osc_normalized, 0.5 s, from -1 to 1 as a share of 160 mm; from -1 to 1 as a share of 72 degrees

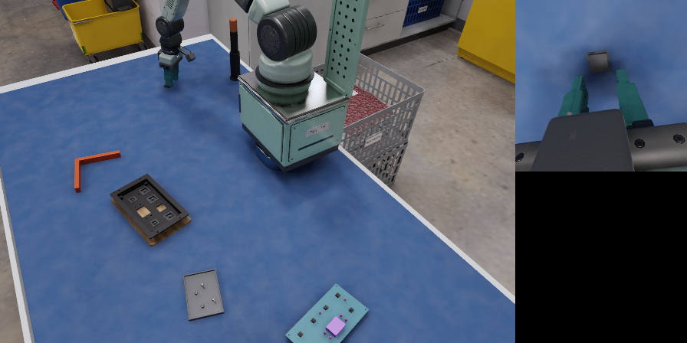R 163 -547 790, 9 -10 -99, -75 -66 0, 36. Camera 574 795 1602, -37 -62 -69, -86 51 0

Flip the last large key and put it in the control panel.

[0.003, -0.001, -0.091, -0.003, -0.005, -0.029, 0.24]
